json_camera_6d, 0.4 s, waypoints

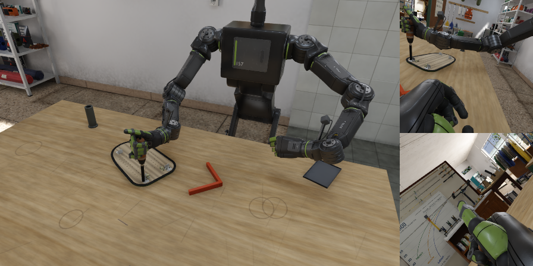R -196 64 886, 7 52 -85, -98 -13 -16, 0, tips 65 95 80, 22 32 66, 6 29 60, -11 26 58, -29 44 73. L 300 39 1060, -7 7 100, 98 16 6, 3, tips 17 -34 107, 18 -60 108, 6 -43 74, -10 -40 66, -22 -39 59. Base. Camera 728, 0 -84 -54
{"right": {"position": [-0.196, 0.064, 0.886], "rotation": [0.189, -0.845, -0.501, -0.980, -0.125, -0.158], "gripper": 0.000, "thumb": [0.065, 0.095, 0.080], "index": [0.022, 0.032, 0.066], "middle": [0.006, 0.029, 0.060], "ring": [-0.011, 0.026, 0.058], "little": [-0.029, 0.044, 0.073]}, "left": {"position": [0.300, 0.039, 1.060], "rotation": [0.159, -0.984, 0.078, 0.985, 0.164, 0.061], "gripper": 0.003, "thumb": [0.017, -0.034, 0.107], "index": [0.018, -0.060, 0.108], "middle": [0.006, -0.043, 0.074], "ring": [-0.010, -0.040, 0.066], "little": [-0.022, -0.039, 0.059]}, "base": [0.000, 0.000, 0.000]}

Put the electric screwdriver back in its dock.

{"right": {"position": [-0.195, 0.064, 0.885], "rotation": [0.186, -0.845, -0.501, -0.980, -0.124, -0.155], "gripper": 0.000, "thumb": [0.064, 0.095, 0.081], "index": [0.021, 0.033, 0.063], "middle": [0.005, 0.032, 0.058], "ring": [-0.012, 0.029, 0.054], "little": [-0.029, 0.044, 0.072]}, "left": {"position": [0.300, 0.039, 1.060], "rotation": [0.159, -0.984, 0.078, 0.984, 0.164, 0.062], "gripper": 0.003, "thumb": [0.017, -0.034, 0.107], "index": [0.018, -0.059, 0.108], "middle": [0.006, -0.043, 0.073], "ring": [-0.010, -0.040, 0.065], "little": [-0.022, -0.039, 0.060]}, "base": [0.000, 0.000, 0.000]}
